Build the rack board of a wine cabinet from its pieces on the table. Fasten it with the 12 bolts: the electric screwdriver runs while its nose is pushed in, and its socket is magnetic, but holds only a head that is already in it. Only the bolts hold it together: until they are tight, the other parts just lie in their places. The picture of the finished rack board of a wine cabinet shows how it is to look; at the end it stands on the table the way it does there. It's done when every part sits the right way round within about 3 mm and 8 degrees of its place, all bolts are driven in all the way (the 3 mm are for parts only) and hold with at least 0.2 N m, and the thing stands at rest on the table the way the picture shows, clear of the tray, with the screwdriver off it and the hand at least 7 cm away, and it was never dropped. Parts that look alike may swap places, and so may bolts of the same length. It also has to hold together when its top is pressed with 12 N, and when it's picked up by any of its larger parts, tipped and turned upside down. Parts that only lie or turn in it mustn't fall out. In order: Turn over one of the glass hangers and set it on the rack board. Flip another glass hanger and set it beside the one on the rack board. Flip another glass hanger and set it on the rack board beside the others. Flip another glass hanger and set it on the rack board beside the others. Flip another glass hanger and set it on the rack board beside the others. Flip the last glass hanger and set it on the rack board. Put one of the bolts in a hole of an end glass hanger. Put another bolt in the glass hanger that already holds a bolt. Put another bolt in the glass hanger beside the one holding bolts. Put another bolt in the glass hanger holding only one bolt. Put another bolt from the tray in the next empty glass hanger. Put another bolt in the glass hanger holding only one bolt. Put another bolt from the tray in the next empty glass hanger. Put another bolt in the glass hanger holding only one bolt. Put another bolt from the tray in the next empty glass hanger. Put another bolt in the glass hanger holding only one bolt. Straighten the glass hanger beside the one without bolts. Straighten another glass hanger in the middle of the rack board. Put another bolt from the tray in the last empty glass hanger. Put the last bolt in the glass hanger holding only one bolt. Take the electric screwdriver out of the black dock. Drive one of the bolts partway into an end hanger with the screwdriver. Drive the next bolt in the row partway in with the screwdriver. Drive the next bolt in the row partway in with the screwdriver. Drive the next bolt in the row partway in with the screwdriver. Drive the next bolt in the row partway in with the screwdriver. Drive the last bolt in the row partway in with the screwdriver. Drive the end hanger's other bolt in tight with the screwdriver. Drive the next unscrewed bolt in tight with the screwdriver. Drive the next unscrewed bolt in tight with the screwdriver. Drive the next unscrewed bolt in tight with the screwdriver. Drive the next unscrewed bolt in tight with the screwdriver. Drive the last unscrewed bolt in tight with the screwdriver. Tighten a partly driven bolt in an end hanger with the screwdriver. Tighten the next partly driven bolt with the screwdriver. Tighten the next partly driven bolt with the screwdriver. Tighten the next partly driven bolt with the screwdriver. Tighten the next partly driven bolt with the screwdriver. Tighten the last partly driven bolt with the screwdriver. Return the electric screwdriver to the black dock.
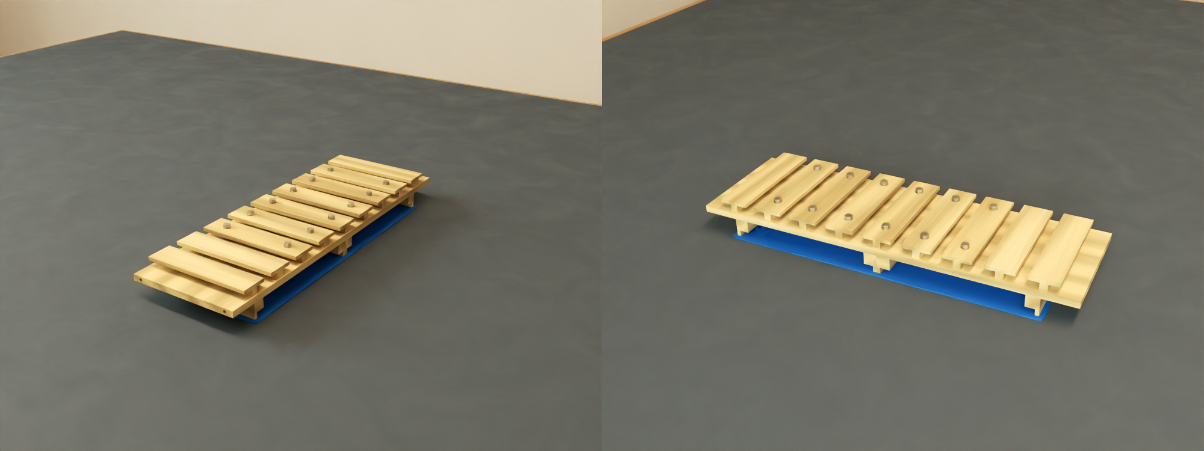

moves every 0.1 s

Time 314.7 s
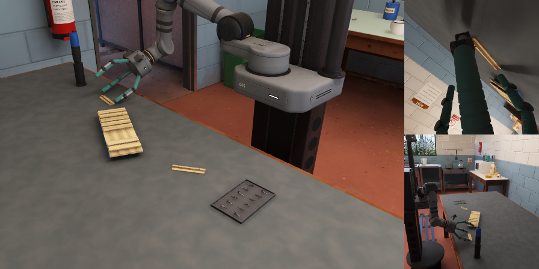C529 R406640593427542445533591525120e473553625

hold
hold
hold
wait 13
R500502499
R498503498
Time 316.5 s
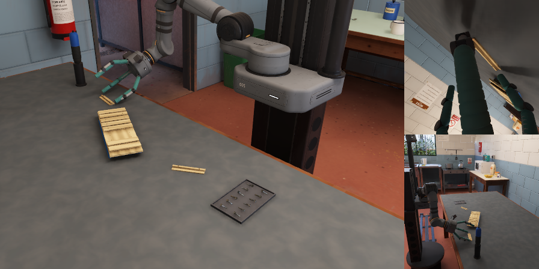C529 R406641593427542445533591525120e473553625

R496504497
R496504497500500499500
R498504498
R499502499
hold
R499500500500500500489
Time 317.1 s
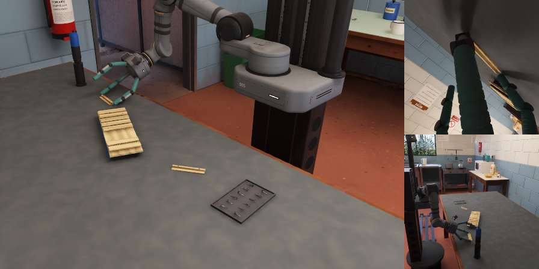C529 R405643592428542445534591525120e471555624

hold
hold
hold
hold
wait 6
R500499500
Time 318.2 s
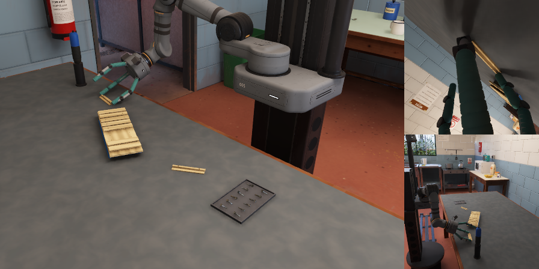C529 R405643592428542445534591525110e471555624

R500497500501501499500
R499496499502501497500
R498496498504500494500
R497497496507499491500
R496499495509499488500
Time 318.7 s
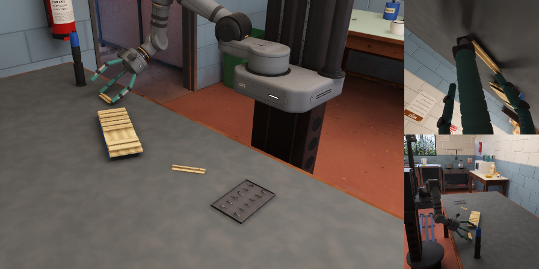C529 R404641591433554449543584532110e472548619

R495502494510500486500
R495503496511500485500
R495503497512500485500
R495502498512500486500
R496503497511500486500
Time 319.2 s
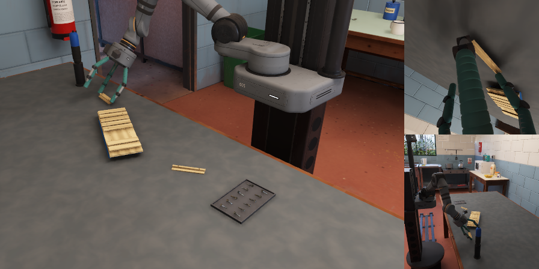C529 R401642588451578462562562547110e470537605

R496504497511501486500
R495504497511501486500
R495504496511500486500
R496505497511500485500
R497506498512501485500
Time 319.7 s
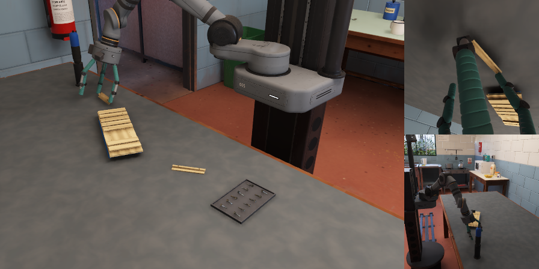C529 R399644587471593477574537556110e464537591

R498507498512501485500
R499507498512500485500
R500507499511500486500
R500506499508501489500
R501505499505501493500
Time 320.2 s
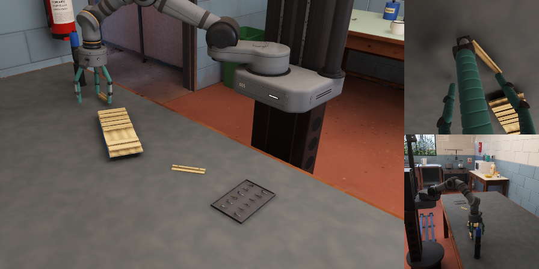C529 R398647587496600496580505559110e454547580

R501504499503500497500
R500503499
R499504499
R498504498
R497504498
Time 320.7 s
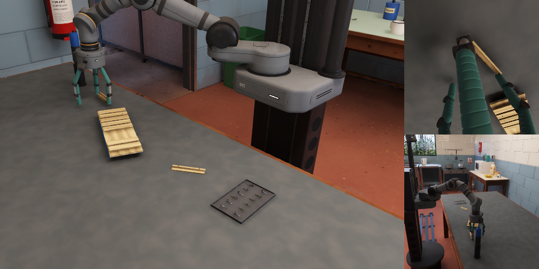C529 R397648586498600499580503560111e452550578

R496503498
R496503498
R497503498
R498504498
R499504499
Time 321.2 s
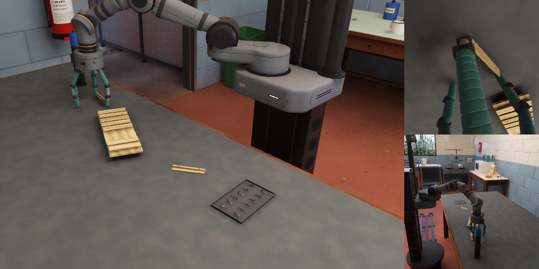C529 R396650585498600499580503560111e451552578

R499504499
R500504499
hold
R501502500500500500508
hold
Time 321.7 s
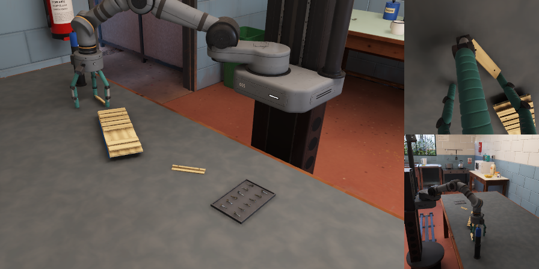C529 R396651585498600499580503560117e451553577

hold
hold
R499499499498500501500
R499497499496500504500
R499496500495500506500
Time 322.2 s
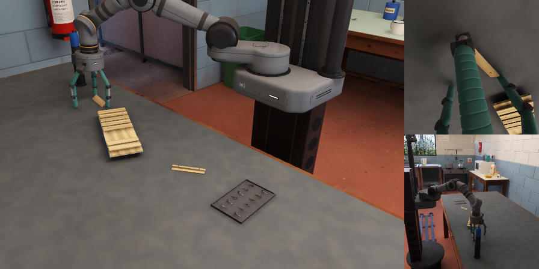C529 R396650585494600495580508560119e452551578

R500496500495500507500
R500497500496500505500
hold
hold
hold
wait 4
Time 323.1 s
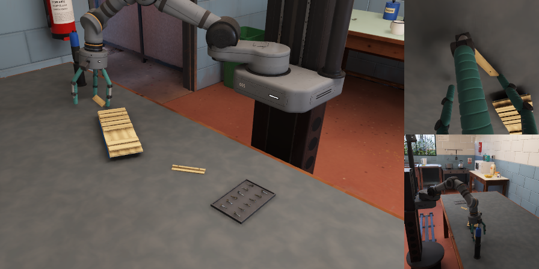C529 R396649584488599491579515559119e454547581

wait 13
R499500500
R498499499500501501500
R498499499
R499499499
hold
hold
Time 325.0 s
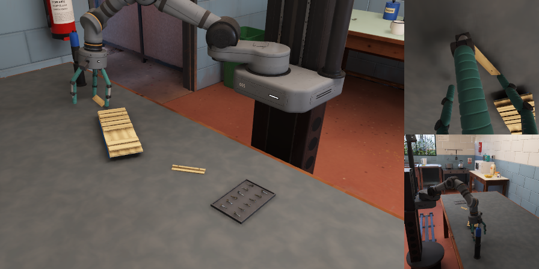C529 R395649584487599491579516559119e455547581

R500500500500500500489
hold
hold
hold
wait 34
R500499500
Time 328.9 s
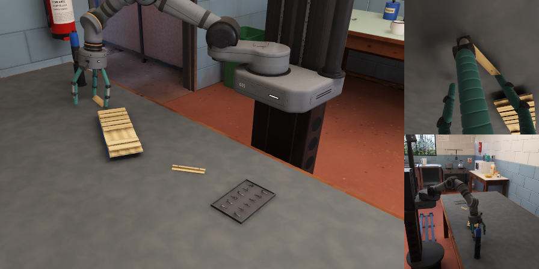C529 R395649584487599491580516559110e455547581

R500497500
R500494499
R500490499
R502487496500497500500
R505485491500492500500
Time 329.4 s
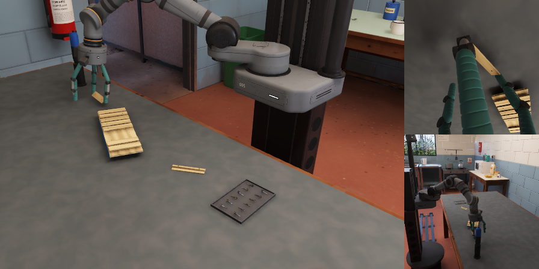C529 R396644583488599490578516561110e456544580

R508483484500485501500
R512483475499477501500
R517485468499471501500
R520487465499466500500
R523488463498464500500
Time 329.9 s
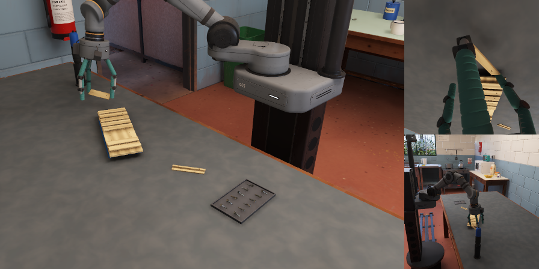C529 R404636568492598484538518591110e461536575

R525490462497463500500
R525491460497464500500
R525491457495469499500
R525490456492474498500
R525490458489481497500
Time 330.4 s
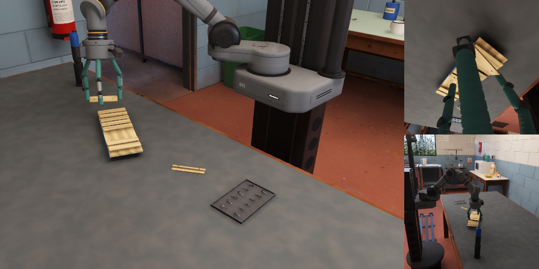C529 R417630545504596473483527595110e465530568

R525490459486487496500e504499500
R524489461484493496500
R524488462482496495500
R523488461482496494500
R521488460483496494500
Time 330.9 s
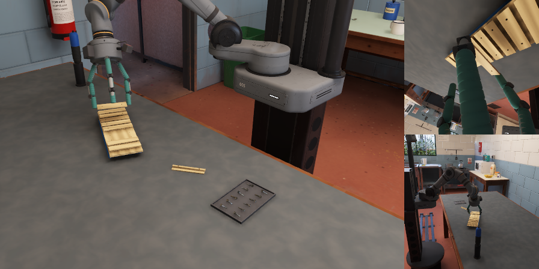C529 R430624524516584448474554580110e467529567

R518489465484497494500
R515491471487498495500
R510494479490499496500
R506496486494499497500
R503499494
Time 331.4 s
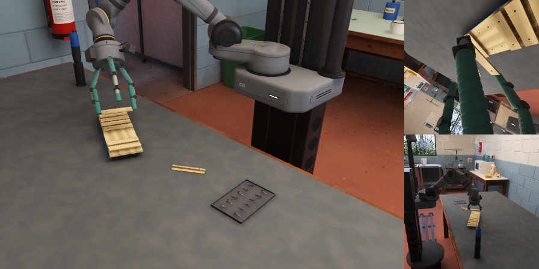C529 R436621512523573435475569568110e465531566

hold
hold
hold
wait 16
R500503500
R501509500
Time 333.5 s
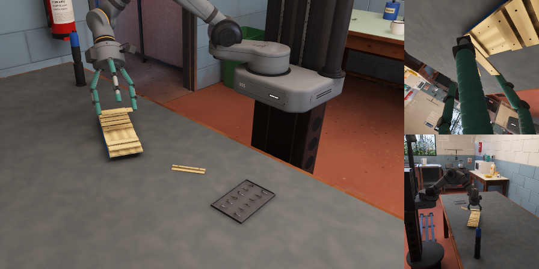C529 R436622512523572435475569568110e465532566

R501518499
R500526499
R500528499500500499500
R500526500
R500520500
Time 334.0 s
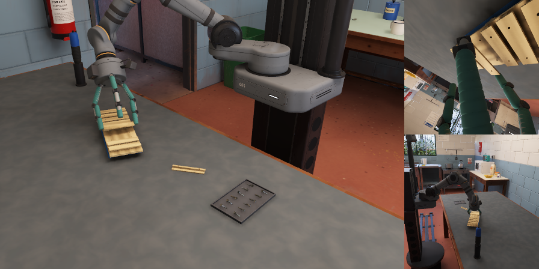C529 R436635512524572435476569568110e459539565

R500514499
R501509499
R500505500
hold
hold
hold
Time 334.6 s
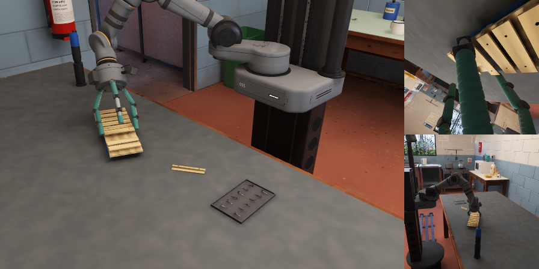C529 R436638511524572435476569568110e458541564

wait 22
R500501500
R500501501500500499500
R499502501500500498500
hold
hold
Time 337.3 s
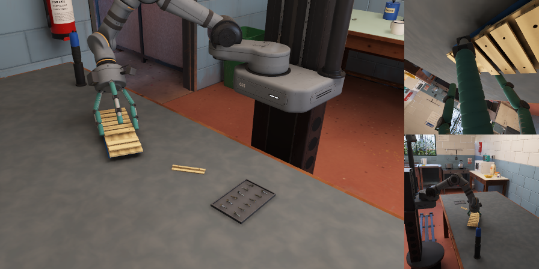C529 R436639512525572435477570568110e457543564

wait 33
R501500500500500501500
hold
hold
hold
hold
hold
hold
hold
hold
hold
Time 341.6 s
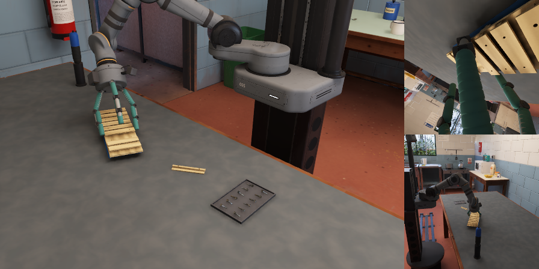C529 R436639512524572435476569568110e457542564

hold
hold
hold
hold
hold
hold
hold
hold
hold
hold
hold
hold
hold
hold
hold
hold
hold
hold
hold
hold
hold
hold
hold
hold
hold
hold
hold
R499500501
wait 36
R499501500
hold
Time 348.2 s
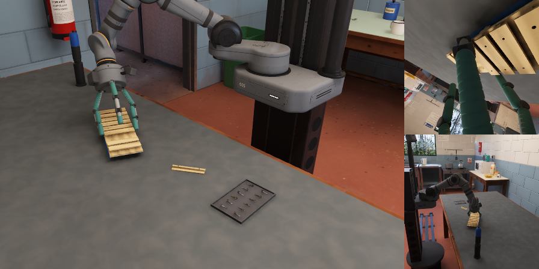C529 R436639512524572435476569568110e457542565

R500501500
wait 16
R500500499
hold
hold
hold
hold
hold
hold
hold
hold
hold
hold
hold
hold
hold
hold
hold
R501500500500500500507
hold
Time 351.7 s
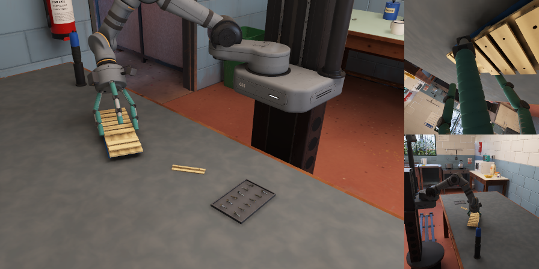C529 R436639512524572435476569568113e457542565

R500500500
hold
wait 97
R500499500
R500497500
R501494501500501500500
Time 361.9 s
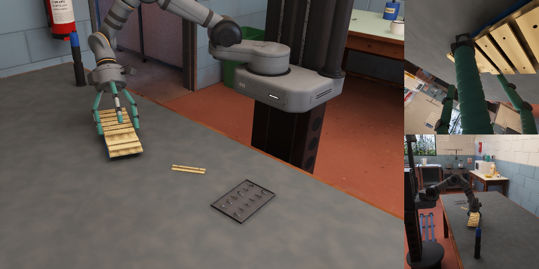C529 R436639512524572435476569568117e457542565

R503489505500505500500
R505483510500511501503
R509478517501518501500
R512477522502524501500
R513479525503527501500
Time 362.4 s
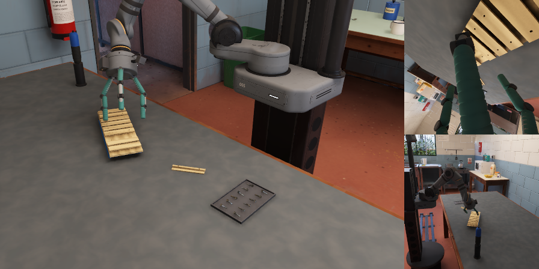C529 R439629518505573432493568573120e470528571

R512483523504525500500
R509488517503518498500
R505493510502511498500
R502497504501505499500
Re504501502
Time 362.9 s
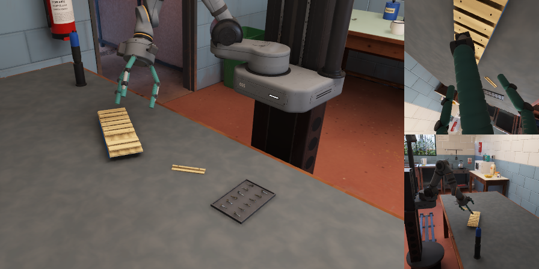C529 R443623526485576437516565574120e485517574

hold
hold
hold
hold
R500500500
